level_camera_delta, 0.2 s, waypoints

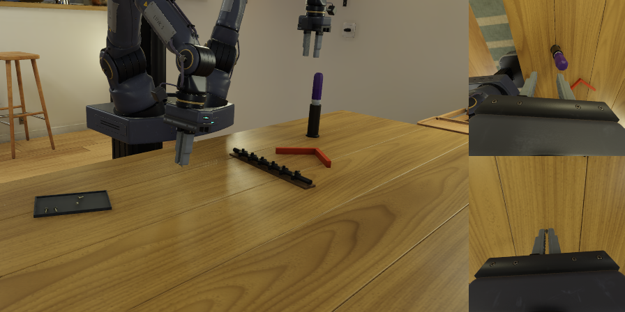R -104 323 985, -11 99 -12, -74 0 67, 6. L 267 114 1565, -1 100 0, 59 1 -81, 38. Base. Camera 397, 1 30 95, 100 -5 0

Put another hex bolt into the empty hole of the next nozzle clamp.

R540500520489495510494 L500500500501501499500 B500501500
